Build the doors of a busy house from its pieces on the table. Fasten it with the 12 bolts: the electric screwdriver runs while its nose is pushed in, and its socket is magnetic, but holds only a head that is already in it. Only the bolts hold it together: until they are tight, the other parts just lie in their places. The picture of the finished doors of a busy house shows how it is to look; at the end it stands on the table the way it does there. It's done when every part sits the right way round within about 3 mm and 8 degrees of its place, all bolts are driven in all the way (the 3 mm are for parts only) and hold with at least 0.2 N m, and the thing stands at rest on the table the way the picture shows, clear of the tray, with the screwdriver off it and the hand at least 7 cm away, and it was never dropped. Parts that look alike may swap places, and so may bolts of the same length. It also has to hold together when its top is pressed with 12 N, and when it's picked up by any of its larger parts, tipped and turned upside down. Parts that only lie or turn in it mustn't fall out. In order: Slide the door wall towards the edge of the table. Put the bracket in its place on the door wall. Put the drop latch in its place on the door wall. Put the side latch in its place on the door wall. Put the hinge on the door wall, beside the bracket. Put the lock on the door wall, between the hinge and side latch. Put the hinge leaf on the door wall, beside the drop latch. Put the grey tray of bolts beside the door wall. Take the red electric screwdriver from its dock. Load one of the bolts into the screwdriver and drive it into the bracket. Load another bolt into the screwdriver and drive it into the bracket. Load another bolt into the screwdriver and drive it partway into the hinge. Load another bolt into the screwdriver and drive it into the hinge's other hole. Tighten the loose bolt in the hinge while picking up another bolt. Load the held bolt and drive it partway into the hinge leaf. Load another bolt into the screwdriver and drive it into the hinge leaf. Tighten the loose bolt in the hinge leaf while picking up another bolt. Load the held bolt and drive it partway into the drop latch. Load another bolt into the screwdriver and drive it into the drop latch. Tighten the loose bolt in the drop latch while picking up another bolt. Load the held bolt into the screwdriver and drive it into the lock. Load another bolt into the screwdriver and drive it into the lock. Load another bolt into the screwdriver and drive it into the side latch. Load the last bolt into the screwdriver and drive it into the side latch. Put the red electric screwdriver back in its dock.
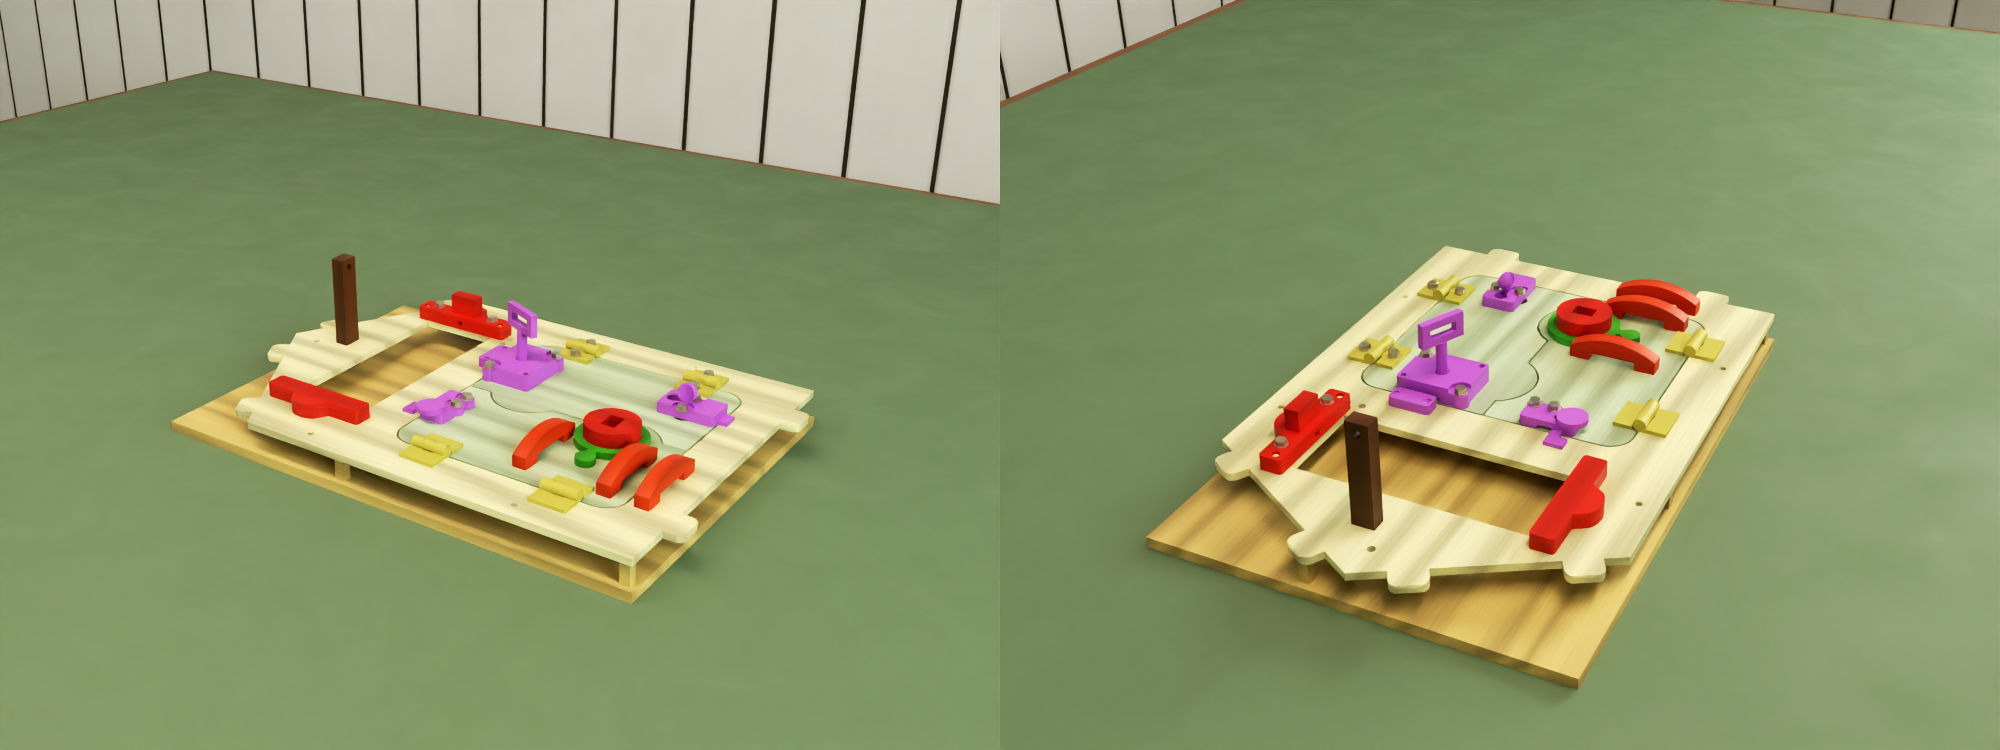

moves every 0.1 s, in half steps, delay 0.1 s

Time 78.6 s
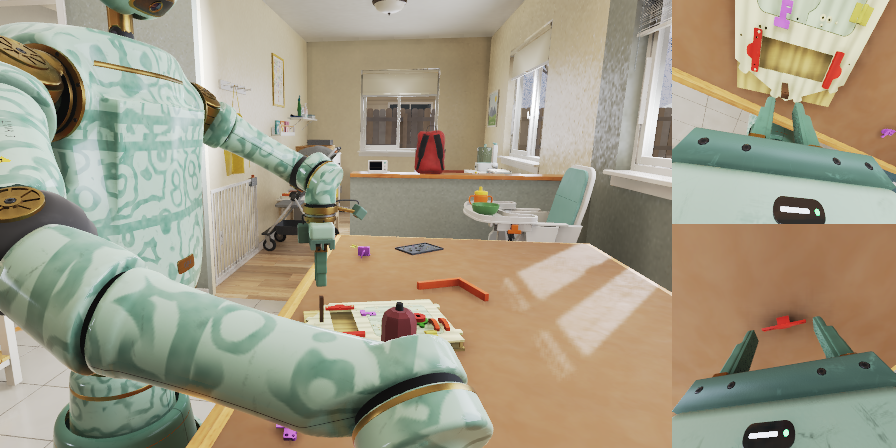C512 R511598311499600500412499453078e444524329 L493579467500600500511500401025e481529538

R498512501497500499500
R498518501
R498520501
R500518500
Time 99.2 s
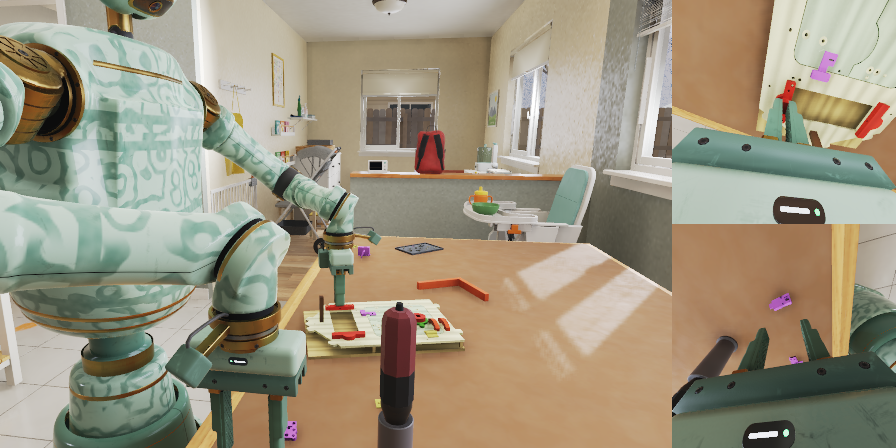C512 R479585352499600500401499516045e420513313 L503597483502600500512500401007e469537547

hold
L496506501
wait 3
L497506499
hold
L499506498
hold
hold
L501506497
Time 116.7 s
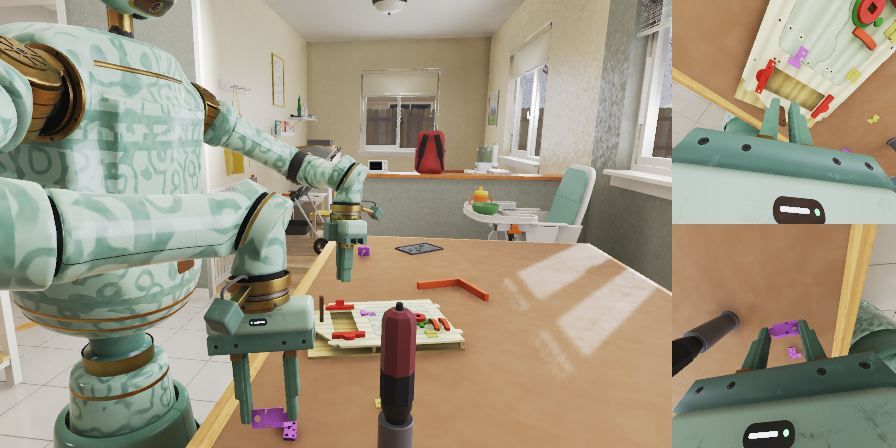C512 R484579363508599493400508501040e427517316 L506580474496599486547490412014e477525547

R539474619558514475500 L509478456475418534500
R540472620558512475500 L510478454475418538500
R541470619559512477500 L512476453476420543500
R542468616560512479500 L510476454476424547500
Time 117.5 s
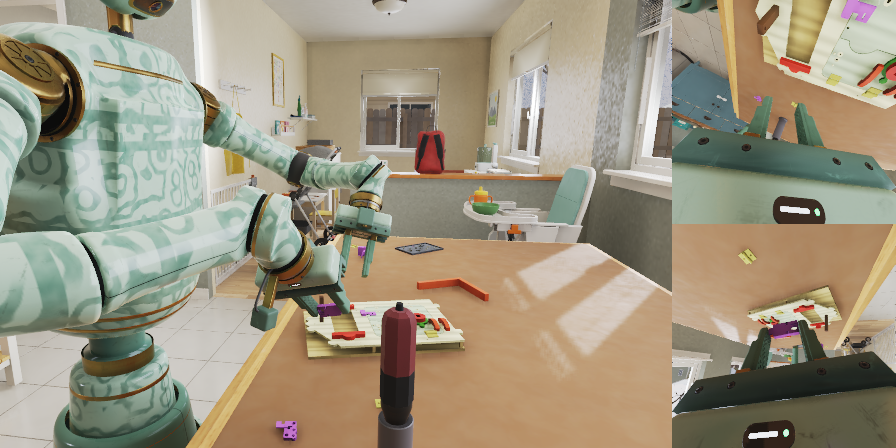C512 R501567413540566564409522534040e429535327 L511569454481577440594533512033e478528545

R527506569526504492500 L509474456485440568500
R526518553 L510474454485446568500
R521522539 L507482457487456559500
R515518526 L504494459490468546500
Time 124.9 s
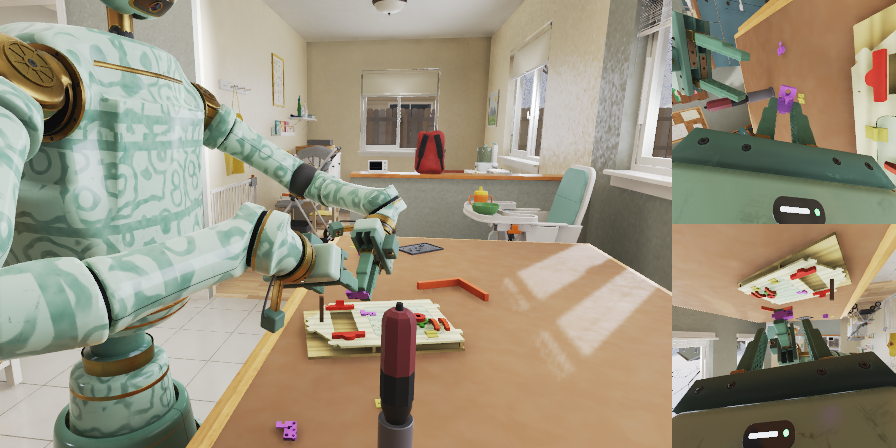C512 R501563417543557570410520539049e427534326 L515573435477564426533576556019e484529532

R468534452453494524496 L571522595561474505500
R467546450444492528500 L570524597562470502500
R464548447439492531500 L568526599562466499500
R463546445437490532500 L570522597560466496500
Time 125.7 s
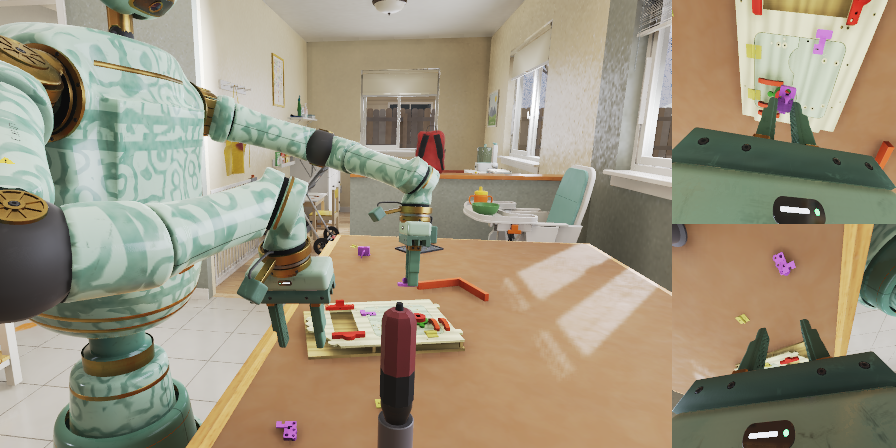C512 R489579397509598516402506519045e443525328 L543582471496599487497513599019e493512527

R482530473481496511500 L533556543516492494500
R488516486491498504500 L516556523
R495506496497500502500 L504546509502500499500
L497534499
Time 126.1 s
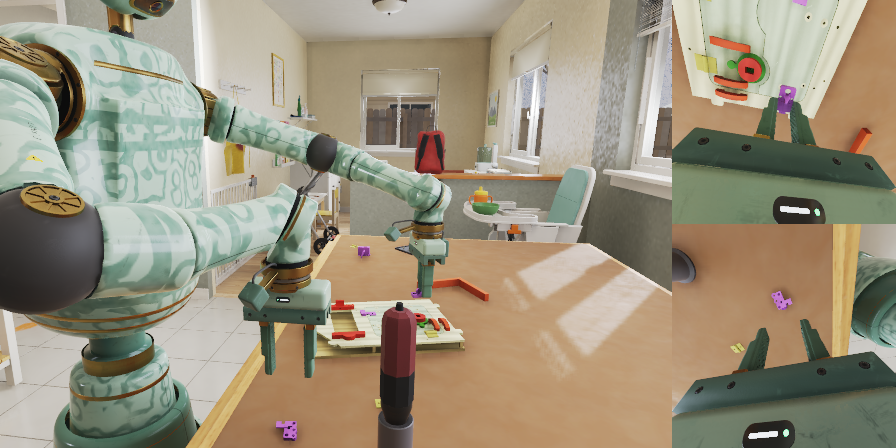C512 R485585391500600501401500515045e446524330 L551592482500600500489500599019e493516521

L498522497
L498512497
L499504498
hold
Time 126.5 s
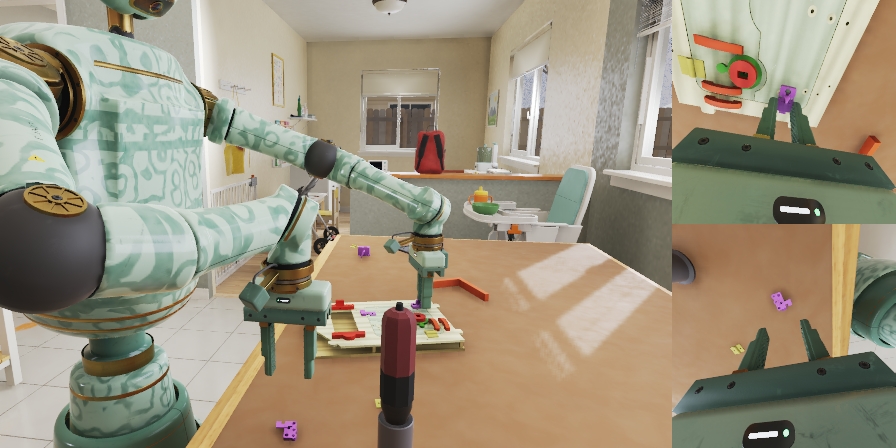C512 R485585391499600500401499516045e446524330 L551597481500600500490500599019e493518518

hold
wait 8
L500502500
L500504500
L499506498
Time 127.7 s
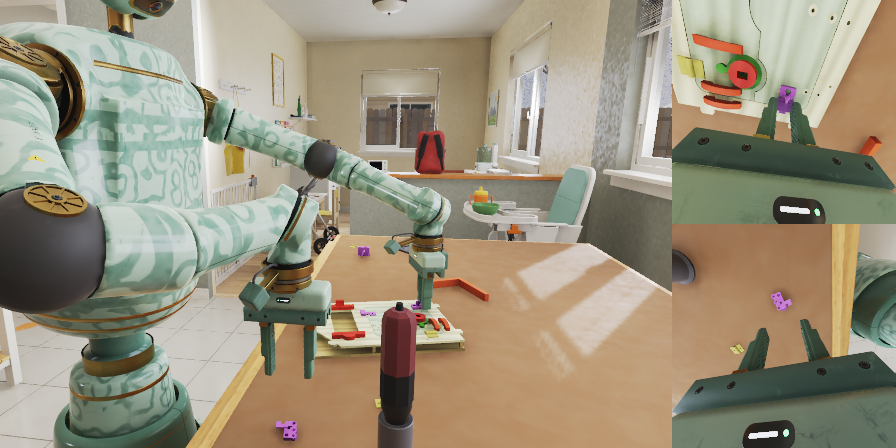C512 R485585391499600500401499516045e446524330 L551598481500600500490500599019e493519518

L499506498
L500506500
L500506500
L498506501
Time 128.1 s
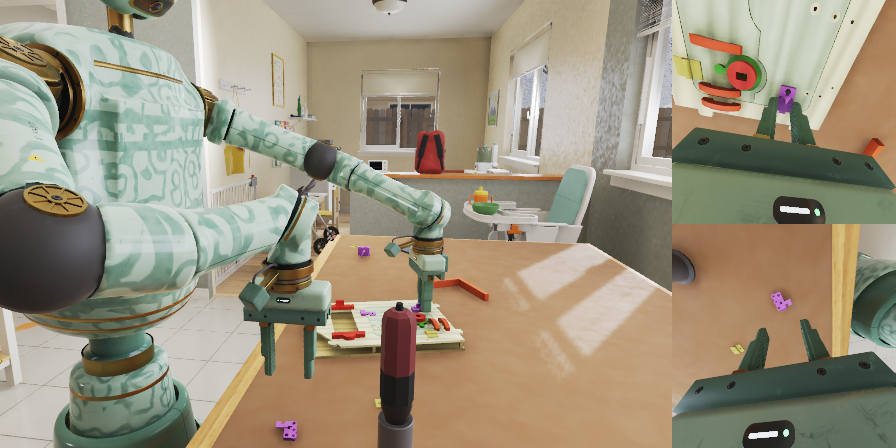C512 R485585391499600500401499516045e446524330 L551599481500600500490500599019e493520517

L500498500
L498498501
hold
L497500499
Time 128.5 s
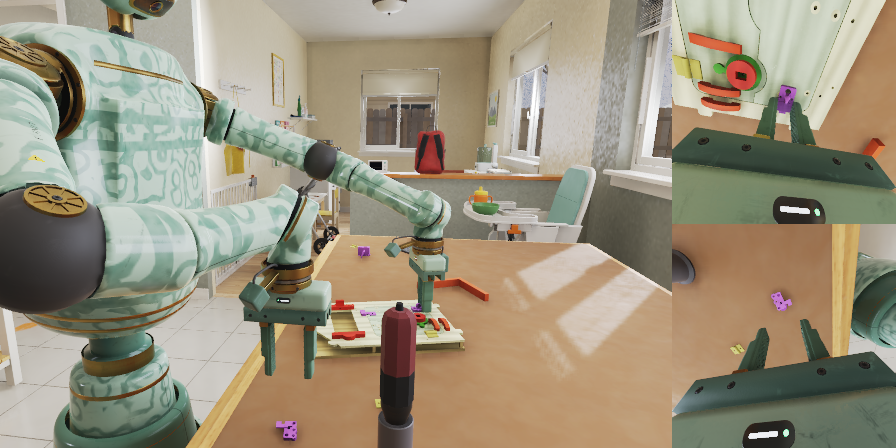C512 R485585391499600500401499516045e446524330 L551599481500600500490500599019e493520517

hold
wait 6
L500498500500500500515
L500498500500500500507
hold
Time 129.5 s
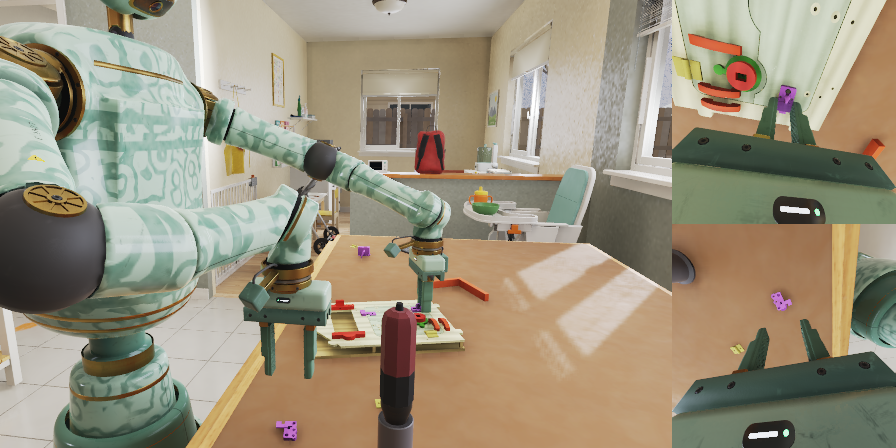C512 R485585391499600500401499516045e446524330 L551599481500600500490500599033e493520517

hold
hold
L497496499
L497490499
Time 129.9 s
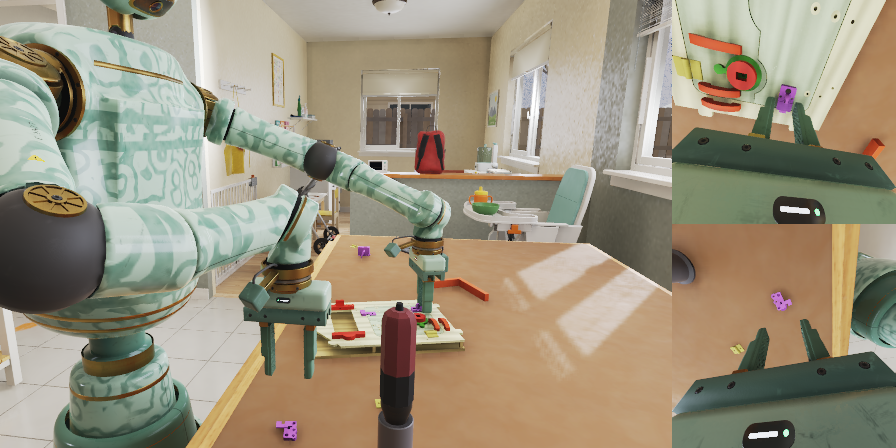C512 R485585391499600500401499516045e446524330 L551599481500600500490500599026e493520517

L498474501
L499462503
L499458503
L500464500
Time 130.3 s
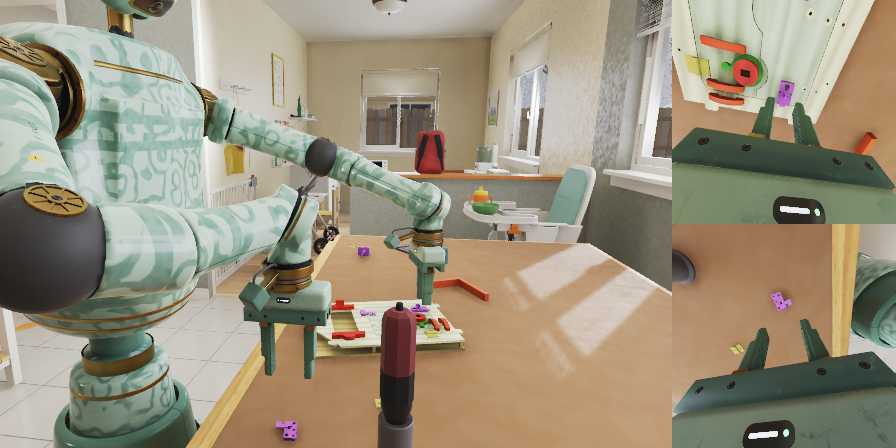C512 R485585391499600500401499516045e446524330 L551594481500600500490500599026e493517520

L500478500
L500490500
hold
hold
hold
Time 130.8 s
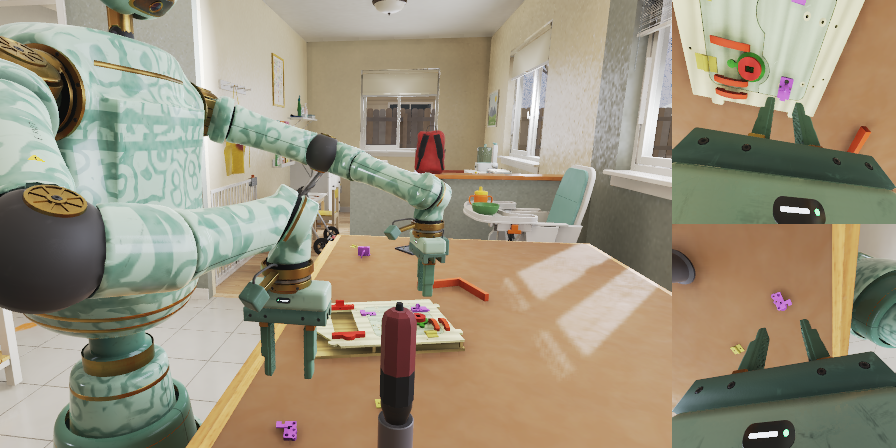C512 R485585391499600500401499516045e446524330 L551590481500600500490500599026e493515521

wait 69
R500502500500498500496
R497514499500492500500
R495530496501486502500
R496550493499480503500
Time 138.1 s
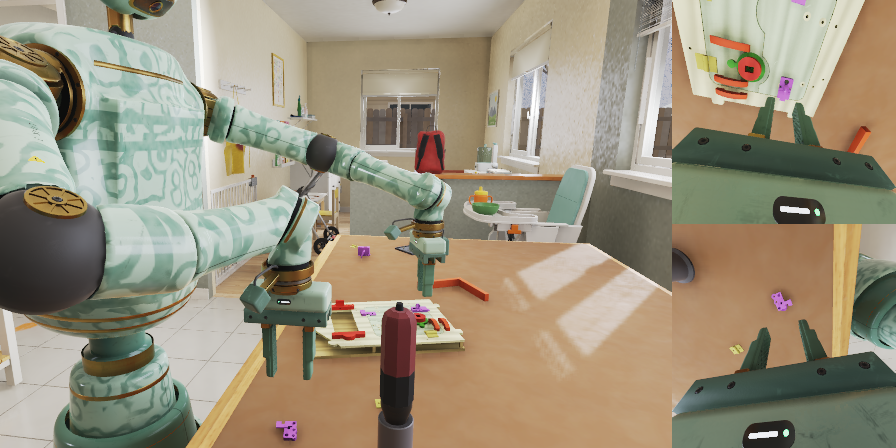C512 R485586391499600500401499513041e446525331 L551590481500600500490500599026e493515521

R496560493499476503500
R498550497500482500500
R499532498
R499514498499498498500
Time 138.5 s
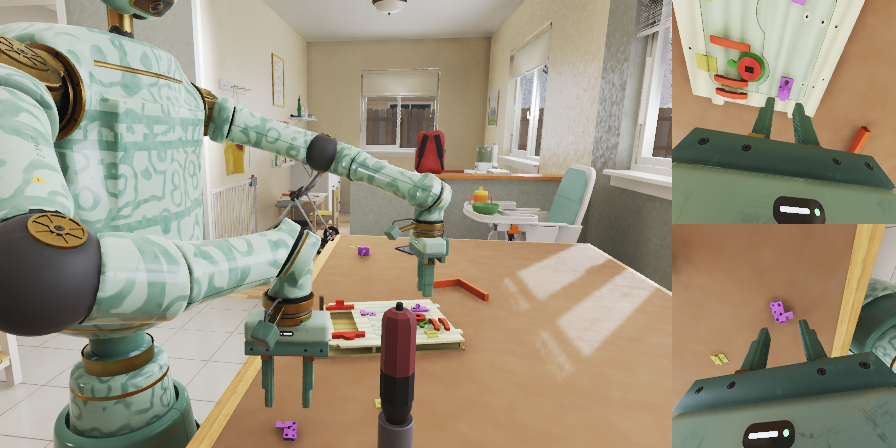C512 R484597390497600500400497499041e443530332 L551590481500600500490500599026e493515521

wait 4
R498500501
hold
hold
R500502500
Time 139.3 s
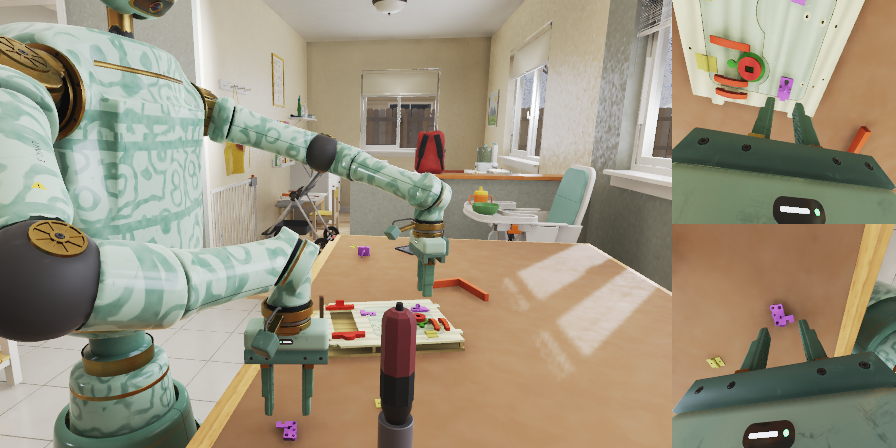C512 R484599390498600500400498498041e443531333 L551590481500600500490500599026e493515521

R498506501
R498510501503500501500
R498512501
R500510500
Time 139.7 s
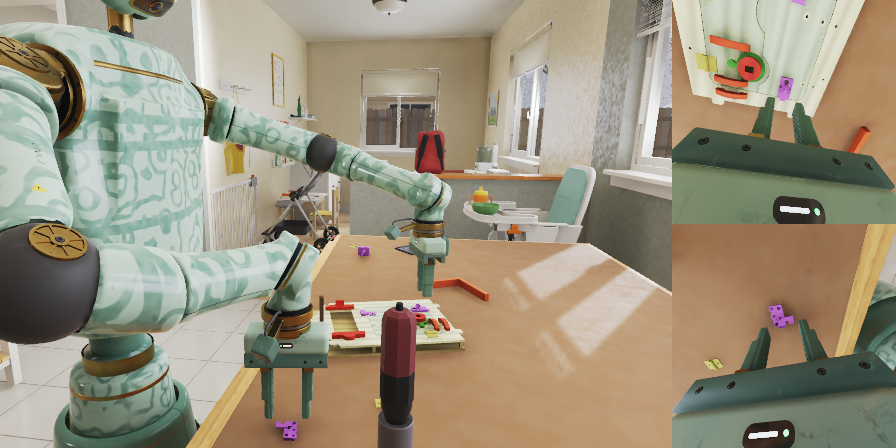C512 R484601390497600501400497498041e443532333 L551590481500600500490500599026e493515521

R498508501
R498508501
R497510499
R499510498
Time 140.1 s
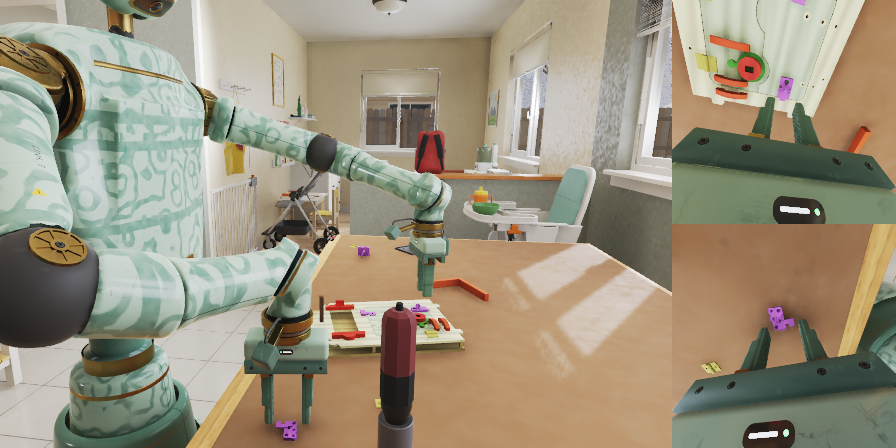C512 R484603390498600501400498498041e442533333 L551590481500600500490500599026e493515521

R500508500
R500508500
R498508501
R498506501
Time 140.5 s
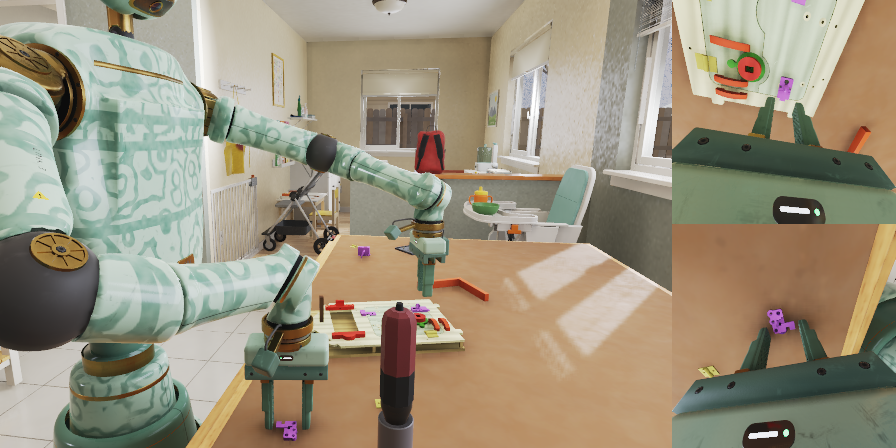C512 R484605390497600501400497498041e442534334 L551590481500600500490500599026e493515521

R500500500
hold
hold
hold
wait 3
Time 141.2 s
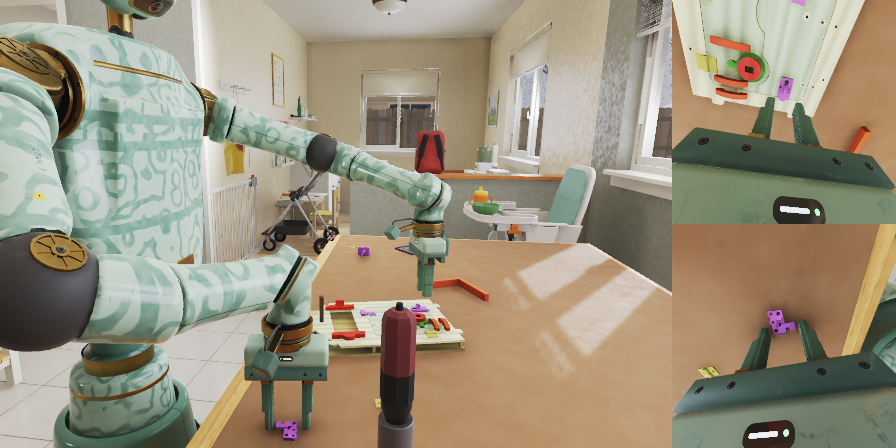C512 R484605390498600501400498498041e442534334 L551590481500600500490500599026e493515521

R500498500
R500498500500500500478
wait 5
R498498501
R498494501
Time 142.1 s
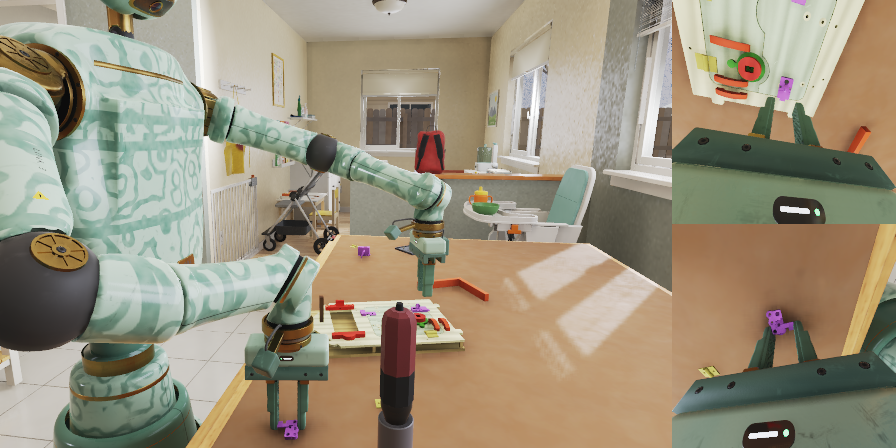C512 R484605390498600501400498498027e442534334 L551590481500600500490500599026e493515521

R498486501
R500468500
R499454498
R499452498
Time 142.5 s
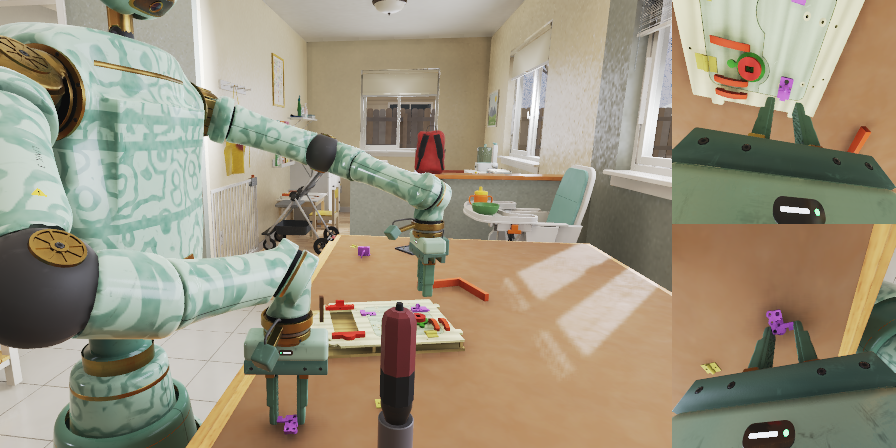C512 R484600390498600501400498498027e443531332 L551590481500600500490500599026e493515521

R499462498
R500478500
hold
hold
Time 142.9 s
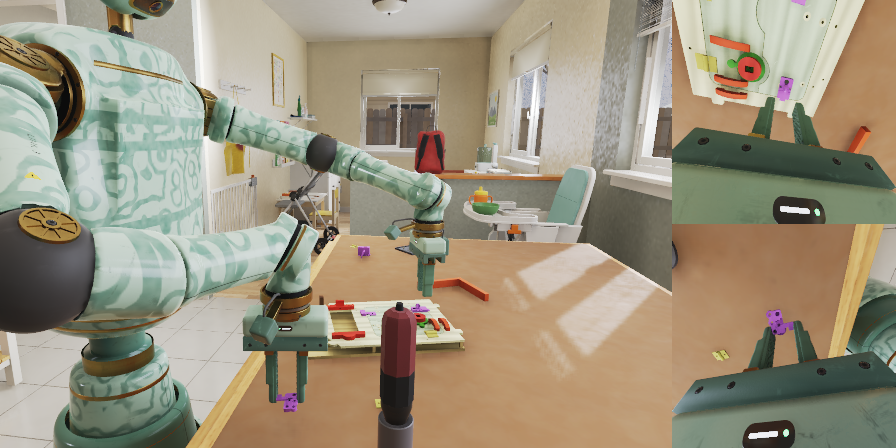C512 R484594390498600501400498498027e443528331 L551590481500600500490500599026e493515521

hold
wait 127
R501492502 L496492501
R503478508 L489482498
R509458521503502501500 L478468493495506503500
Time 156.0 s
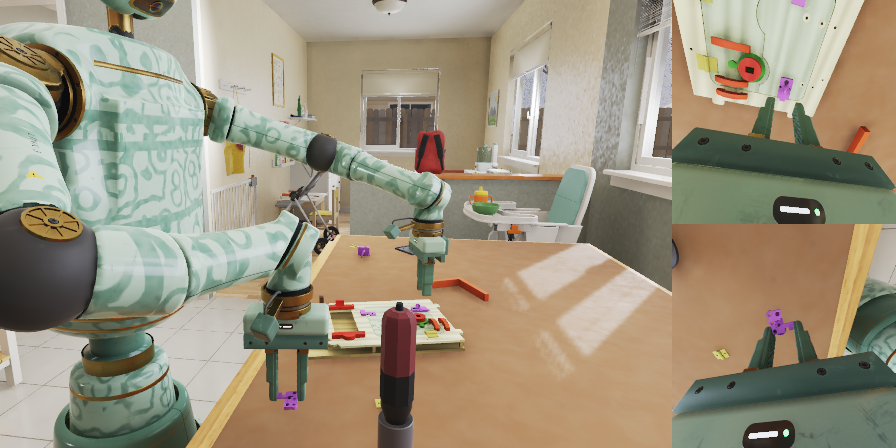C512 R484593390497600501400497498027e444528331 L550589481500600500490500599026e493515522

R515440536510504501500 L466458489486514507500
R521434546522510500500 L457456483475524512500
R524440554536520500500 L453462476462534518500
R523450557550528503500 L448468472451542521500
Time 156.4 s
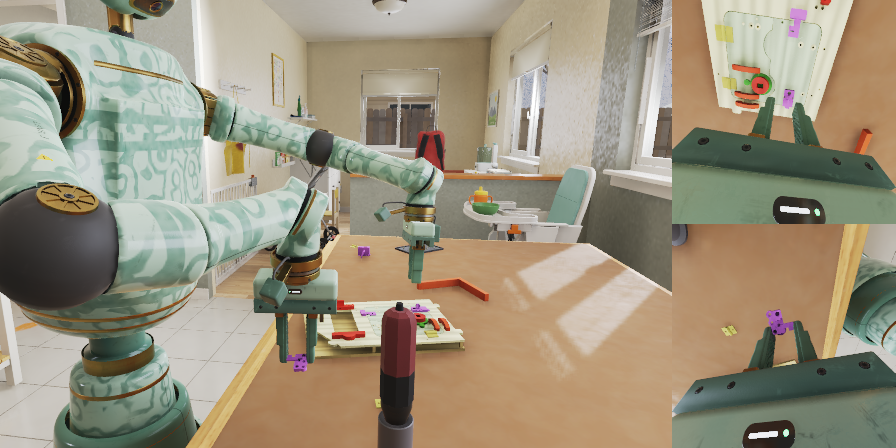C512 R489580400498599515400497506027e448524331 L542580478491598485505516599026e491513531

R526456560560532503500 L448472472445546518500
R527456562567534506500 L448472472438544512505
R528456563569534509500 L446472474435540507500
R530454562568530512500 L444470475433536501500
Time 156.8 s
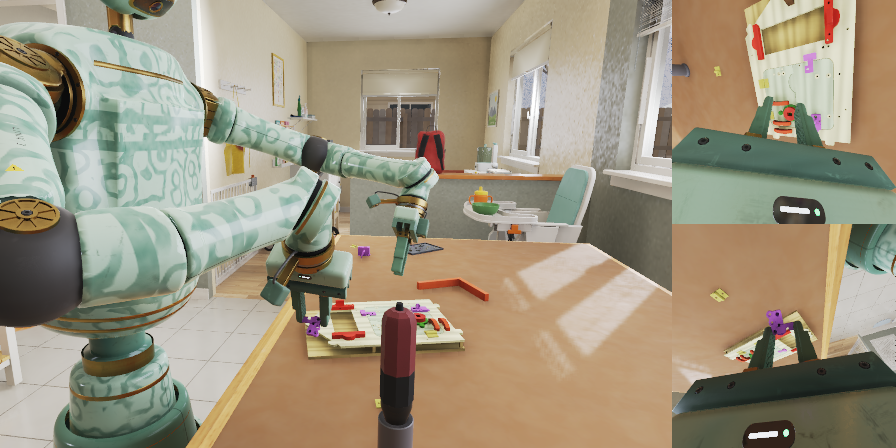C512 R493572410502586551403488523027e443527330 L533575472474586456527550582031e488517536

R528454560569528516500 L443468473430532496500
R527452559568526519500 L445468472428528490500
R526450557569524521500 L445464472428522486500
R525450555569520524500 L446462474428514479500
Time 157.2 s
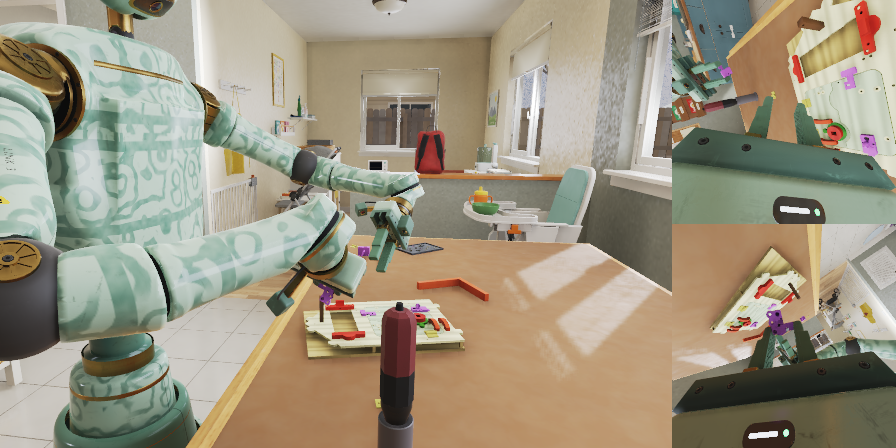C512 R500561424507548587413460529027e437537333 L520568466464554424546581536031e478528545

R524450554567516525500 L448462477428506471500
R521456556559510523500 L451464477432498466500
R516466557546506518500 L452464475437492463500e418566514
R512480554528504510500 L457470471448488465500
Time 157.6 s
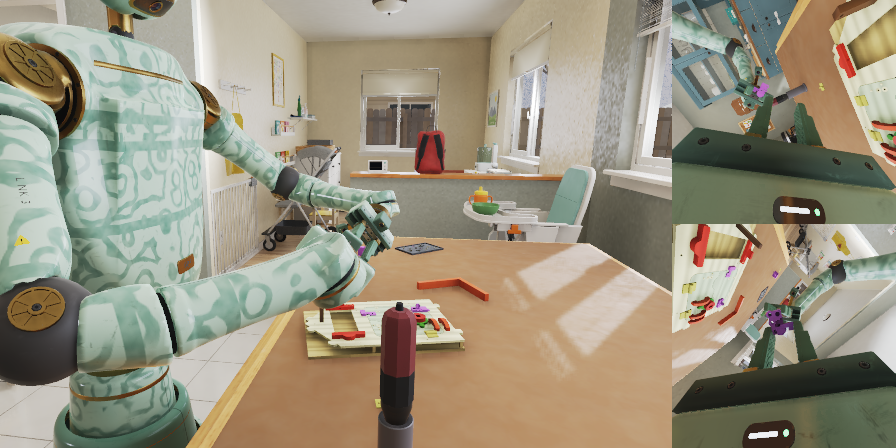C512 R504553434509514599422439515027e436546341 L511561462470525408562578501031e467536549

R508494552513504506500 L464480464462490472500
R506502544 L474488457476492482500
R502502532 L483496453
R501500519 L488500457
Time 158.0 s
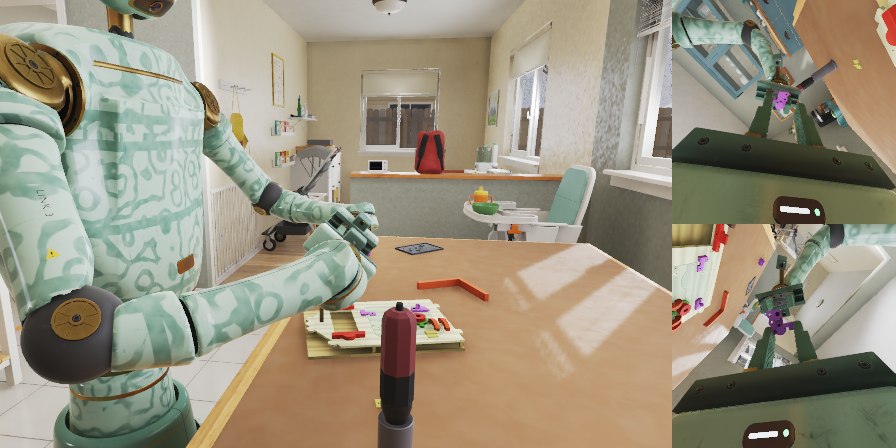C512 R506552444510505599425435511027e438551350 L504557454479506402575565488031e456547548

L492500470
L495500482
hold
hold
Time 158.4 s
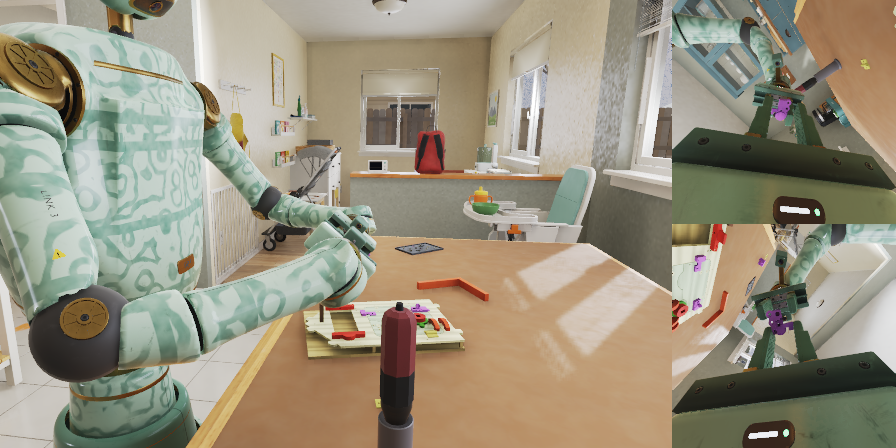C512 R506552445510505599425435511027e439551352 L503557448479506402575565488031e455549544

hold
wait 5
R500500500502500499500
hold
hold
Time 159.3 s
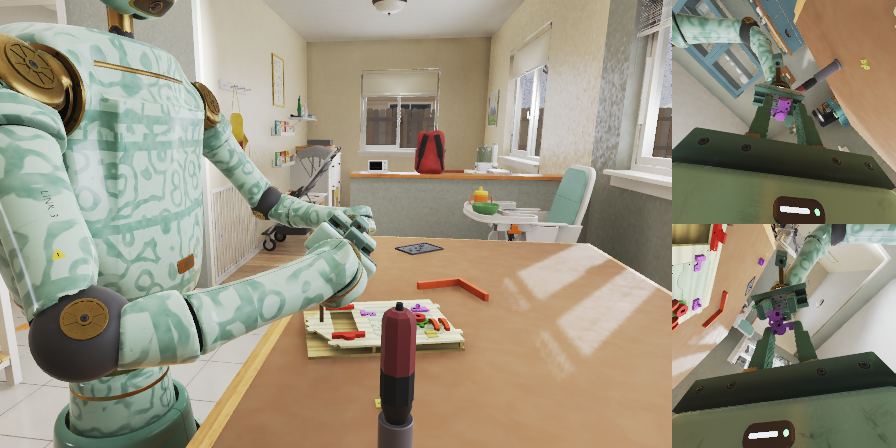C512 R506552445510504599424435511027e439551352 L503558448479506402575565488031e455549545

hold
L499498498498502501500
L500498493498506504500
L501498487498506504500
L501500483498506504500
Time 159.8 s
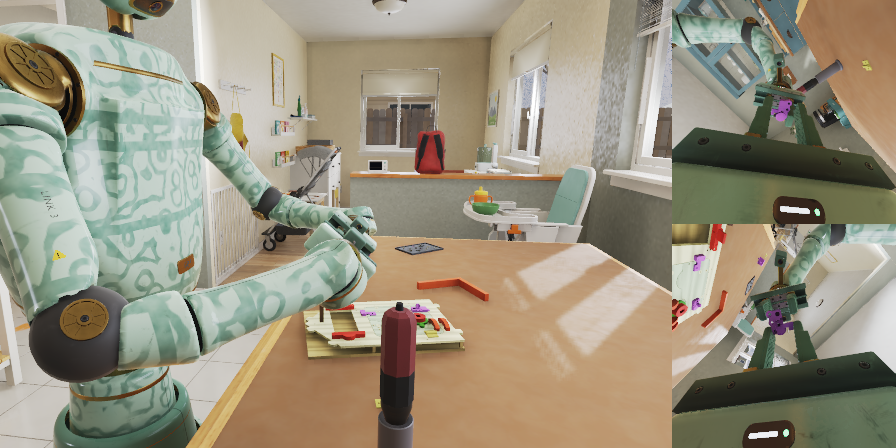C512 R506552445510504599424435511027e439551352 L503557448477505403574566486031e456549544

L497500485
L498500489
L499498496500500500500
L499500498
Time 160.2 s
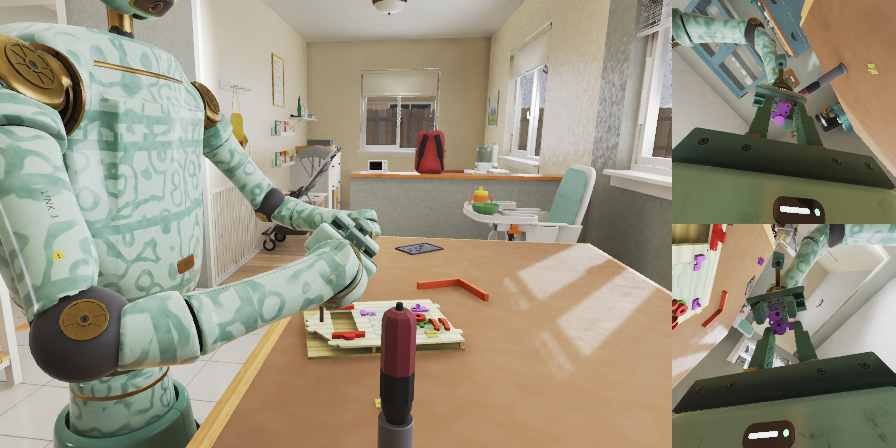C512 R506552445510504599424435511027e439551352 L503558445475503403573567483031e458550541

hold
L498500501500500500478
hold
L500498500
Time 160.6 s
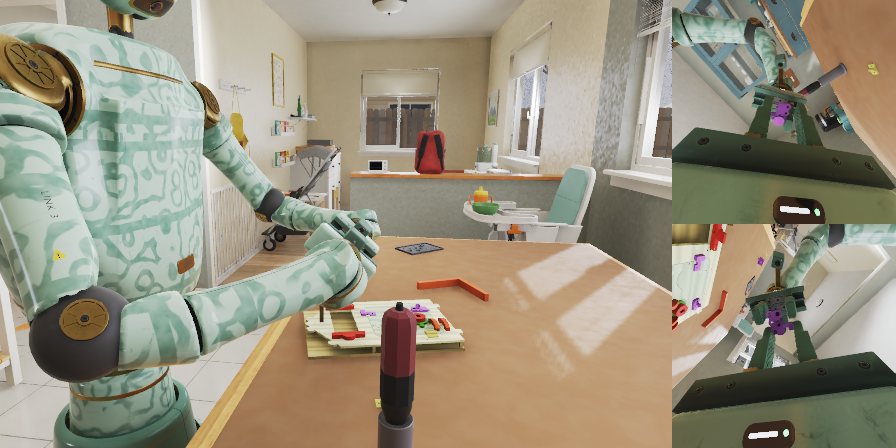C512 R506552445510504599424435511027e439551352 L503558445475503403572567483031e458550541

hold
hold
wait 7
R498500501499500498514
R498500501499500498509
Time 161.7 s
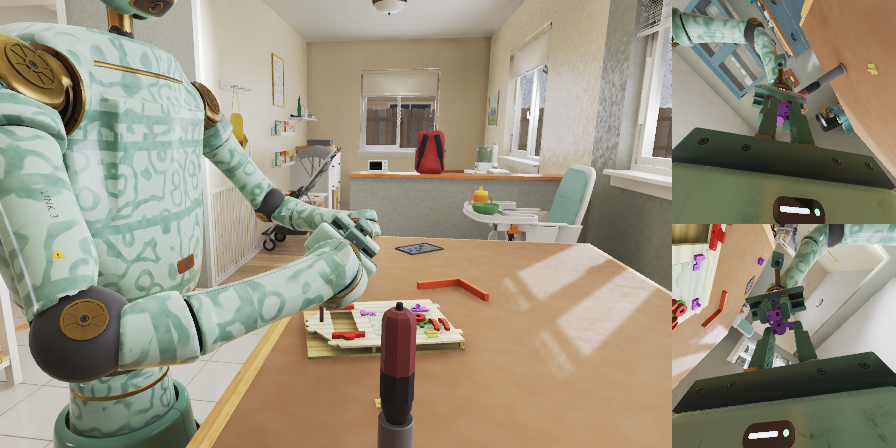C512 R506552445510504599424435511041e439551352 L503558445475503403572567483017e458550541

hold
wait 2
R499498498
hold
R500498493
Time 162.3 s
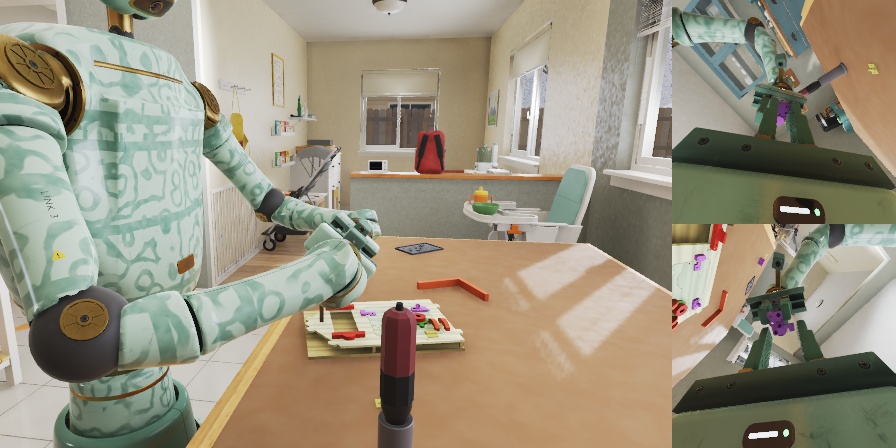C512 R506552445510505599424436511036e439551352 L503557445475503403572567483017e458550541

R498496482
R495496465
R495496453
R495496453
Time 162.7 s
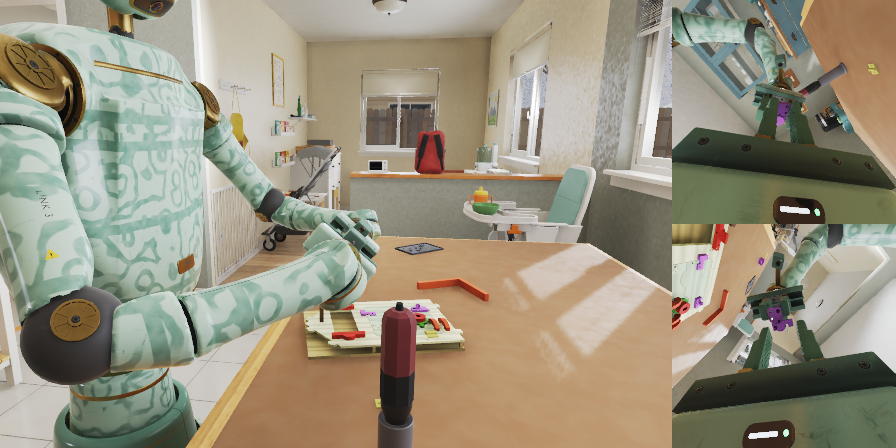C512 R506551440511505599424436511036e436550348 L503558445475503403572567483017e458550541

R494496466
R496498483
hold
hold
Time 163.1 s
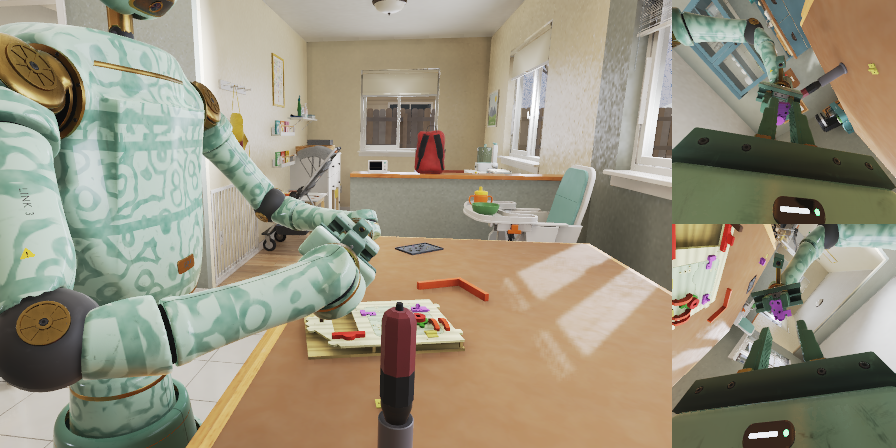C512 R505551434511505599424436511036e435550346 L503558445475503403572567483017e458550541

hold
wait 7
R499498498 L500500500502500499500
R498498489 L502506503509500496500
R497500478497500499500 L508514504519500489500
